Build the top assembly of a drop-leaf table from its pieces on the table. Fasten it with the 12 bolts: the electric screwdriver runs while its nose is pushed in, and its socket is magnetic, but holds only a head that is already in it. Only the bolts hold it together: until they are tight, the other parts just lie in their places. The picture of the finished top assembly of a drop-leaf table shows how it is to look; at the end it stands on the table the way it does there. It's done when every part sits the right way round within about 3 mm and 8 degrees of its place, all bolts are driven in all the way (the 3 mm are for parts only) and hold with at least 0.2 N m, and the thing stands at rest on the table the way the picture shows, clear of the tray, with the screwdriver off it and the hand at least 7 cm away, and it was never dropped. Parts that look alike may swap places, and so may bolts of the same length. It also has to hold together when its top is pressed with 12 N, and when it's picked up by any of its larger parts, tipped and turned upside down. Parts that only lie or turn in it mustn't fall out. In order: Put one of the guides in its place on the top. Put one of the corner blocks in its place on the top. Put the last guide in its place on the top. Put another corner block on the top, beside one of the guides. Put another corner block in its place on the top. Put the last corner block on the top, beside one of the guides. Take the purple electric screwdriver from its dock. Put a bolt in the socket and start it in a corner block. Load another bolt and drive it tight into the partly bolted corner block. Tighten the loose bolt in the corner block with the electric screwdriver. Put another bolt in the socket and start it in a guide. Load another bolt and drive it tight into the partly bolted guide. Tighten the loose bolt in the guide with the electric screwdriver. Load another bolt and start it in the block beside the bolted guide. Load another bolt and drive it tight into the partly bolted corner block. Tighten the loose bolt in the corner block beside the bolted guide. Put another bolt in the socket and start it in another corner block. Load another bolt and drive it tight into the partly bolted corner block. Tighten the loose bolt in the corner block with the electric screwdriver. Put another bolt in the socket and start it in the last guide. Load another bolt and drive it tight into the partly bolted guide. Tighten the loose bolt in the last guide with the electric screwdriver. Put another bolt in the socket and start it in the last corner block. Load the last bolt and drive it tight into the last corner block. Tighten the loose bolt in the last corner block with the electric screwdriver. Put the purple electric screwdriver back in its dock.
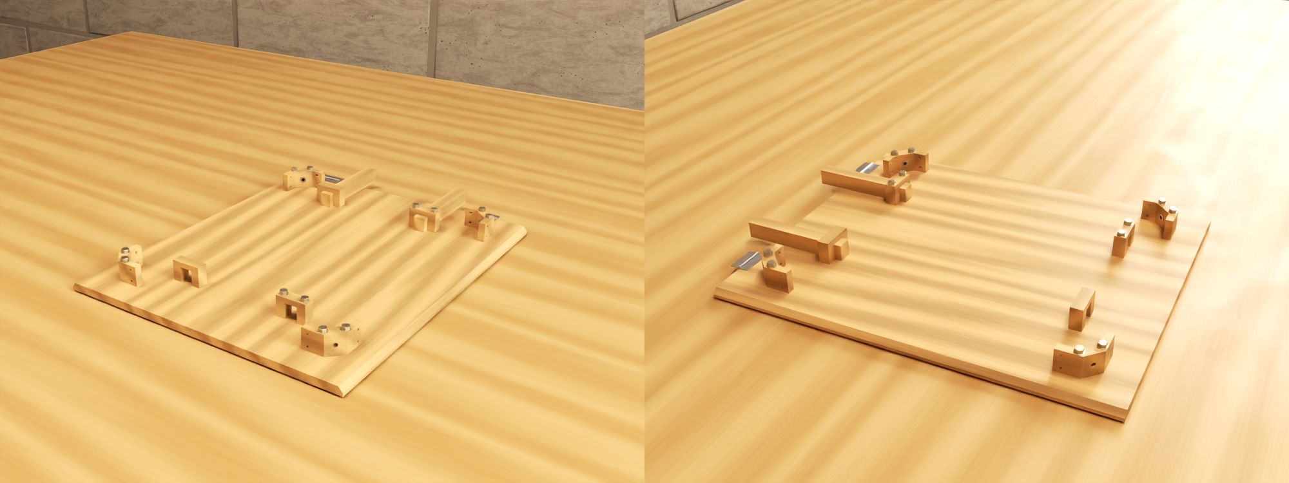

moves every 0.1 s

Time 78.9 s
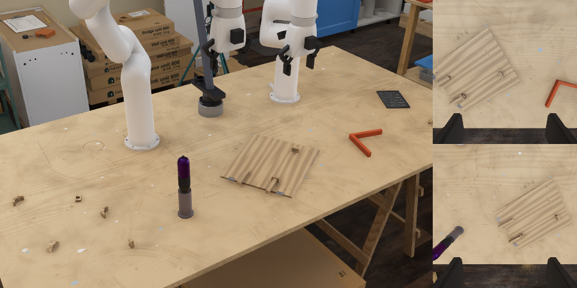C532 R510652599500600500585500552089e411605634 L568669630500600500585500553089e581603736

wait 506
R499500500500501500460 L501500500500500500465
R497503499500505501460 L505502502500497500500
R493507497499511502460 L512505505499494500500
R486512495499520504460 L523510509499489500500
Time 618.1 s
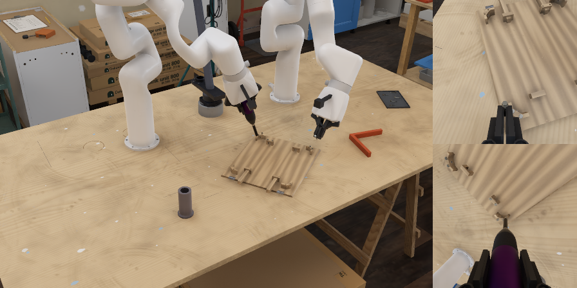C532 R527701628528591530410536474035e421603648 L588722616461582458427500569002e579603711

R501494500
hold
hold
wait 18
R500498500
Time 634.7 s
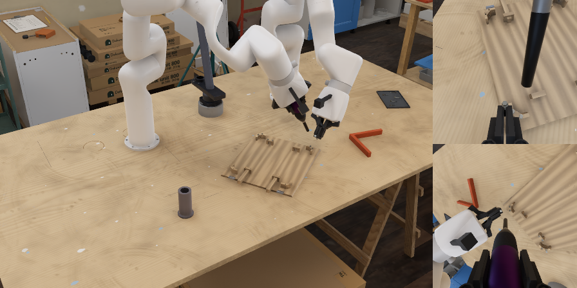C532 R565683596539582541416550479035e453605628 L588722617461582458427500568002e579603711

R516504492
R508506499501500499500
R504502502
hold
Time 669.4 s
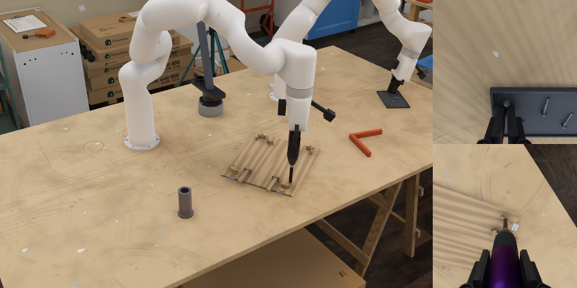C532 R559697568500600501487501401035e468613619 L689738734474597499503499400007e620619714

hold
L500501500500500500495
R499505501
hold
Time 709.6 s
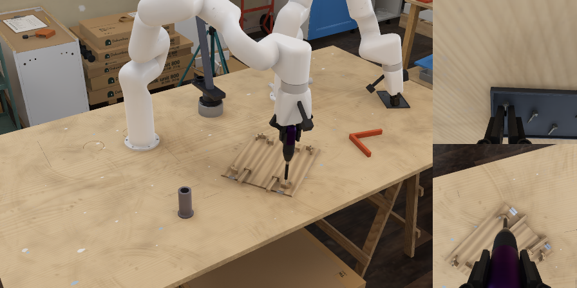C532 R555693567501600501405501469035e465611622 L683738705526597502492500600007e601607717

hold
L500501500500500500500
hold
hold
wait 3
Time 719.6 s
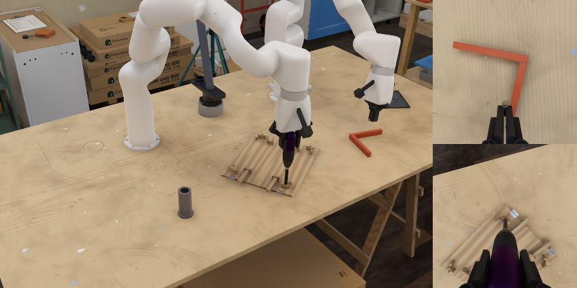C532 R555699567501600501405501469035e466612621 L641723645489597477452515586002e585603716

L458501462495492511500
R498507501 L457501465495492510500
L455502468496493511500
L453501472496493511500
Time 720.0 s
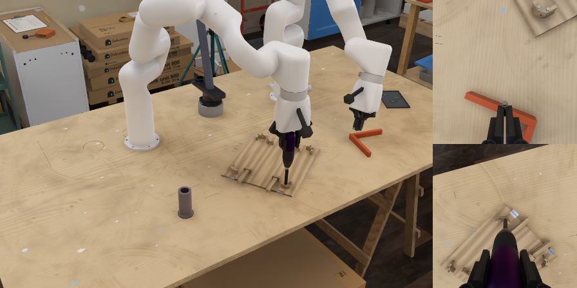C532 R555699567501600501405502469035e466612622 L623723630477592469441512580002e584604713

L449502474496492512500
R499506500 L448502479496492512500
L449502484497493511500
L453501487497494510500
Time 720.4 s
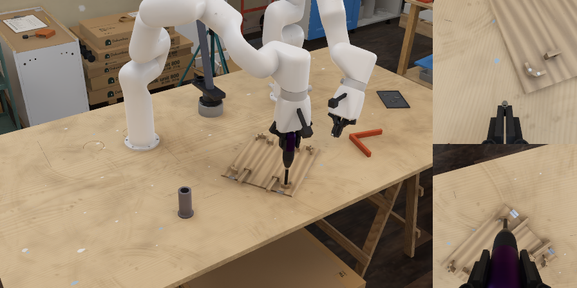C532 R555699567501600501405501469035e466612621 L602724622466586462431504572002e582604711

R498507501 L458499488497495508500
L474495491498497505500
L485492493
R499507501 L495494496500500501500
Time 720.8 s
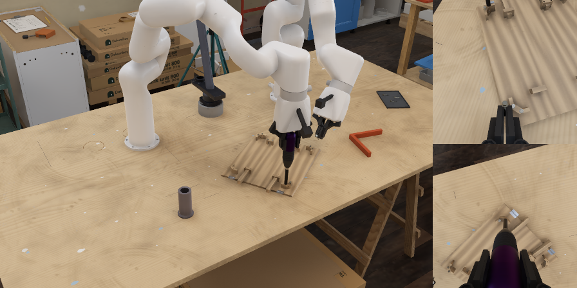C532 R555699567501600501405501469035e466612621 L589722618461582458427500569002e579603712

hold
hold
hold
L500500500
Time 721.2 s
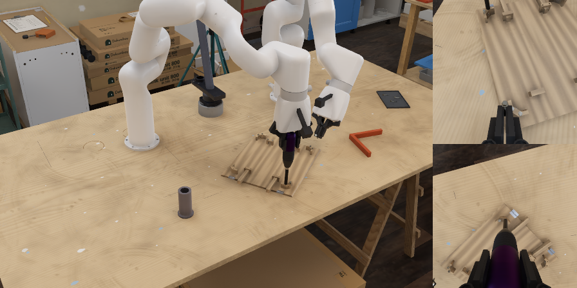C532 R555699567501600501405501469035e466612621 L588722617460582459427500569002e579603712

hold
hold
hold
hold
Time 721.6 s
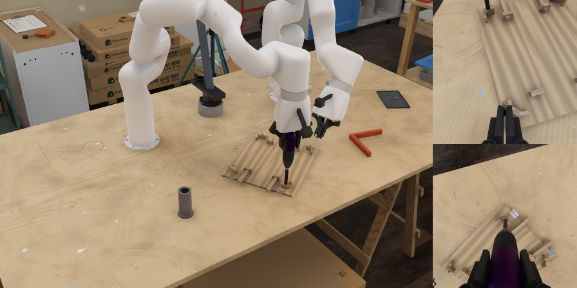C532 R555699567501600501405501469035e466612621 L588722617460582459427500569002e579603712

R499506501
R499504501
R499502501
R499501501
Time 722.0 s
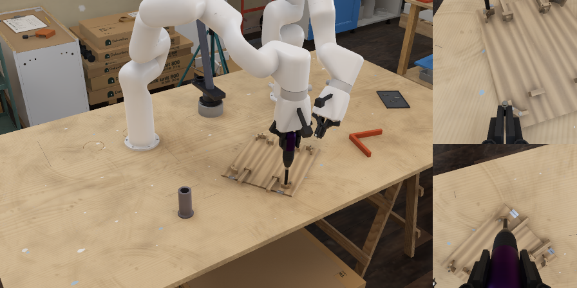C532 R555698567501600501405501469035e466612621 L588722617460582459427500569002e579603712

R500501500
hold
hold
hold
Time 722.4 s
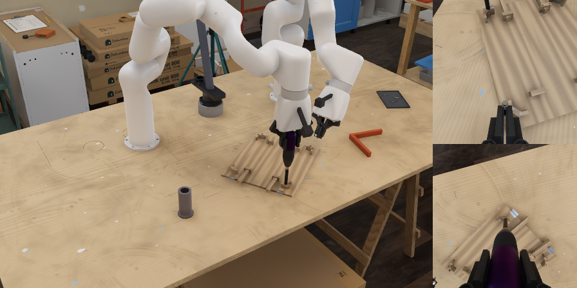C532 R555698567501600501405501469035e466612621 L588722617460582459427500569002e579603712

hold
hold
hold
hold
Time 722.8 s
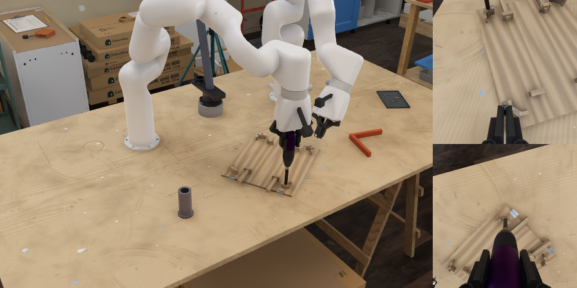C532 R555698567501600501405501469035e466612621 L588722617460582459427500569002e579603712

hold
hold
hold
hold
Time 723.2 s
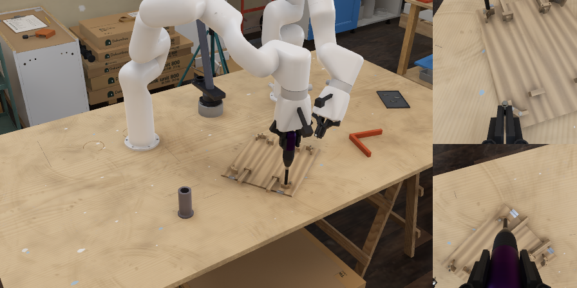C532 R555698567501600501405501469035e466612621 L588722617460582459427500569002e579603712

R498502499501500499500
R495502495504500497500
R492501490507500494500
R487502487510500491500
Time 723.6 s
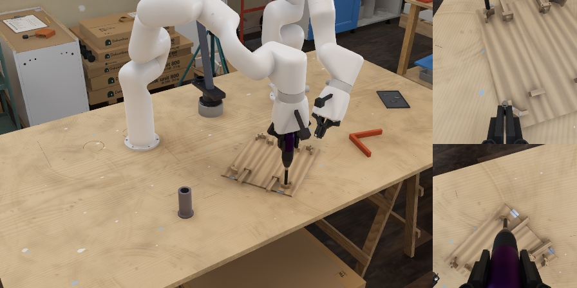C532 R553698565506600507405508469035e465611620 L588722617460582459427500569002e579603712

R485503485511500490500
R484504484512500489500
R485505484511500490500
R487505486509500492500
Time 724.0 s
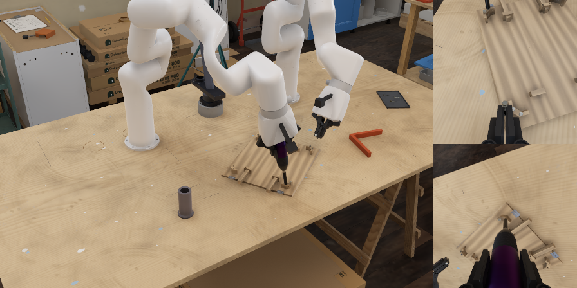C532 R547700558522595523408529472035e460611616 L588722617461582459427500569002e579603712

R490504488507500494500
R494502492504500497500
R496501495501500499500
R498498498
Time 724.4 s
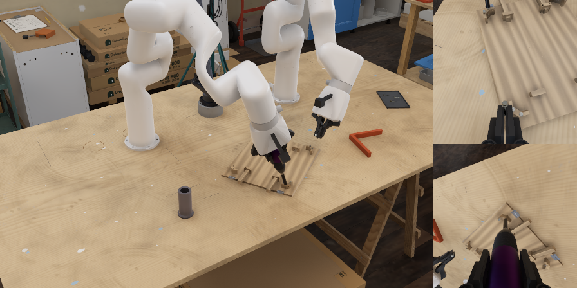C532 R544701555529591531411537474035e460612613 L588722617460582459427500569002e579603712

R499497499
R500494499
R501494500
R500495499
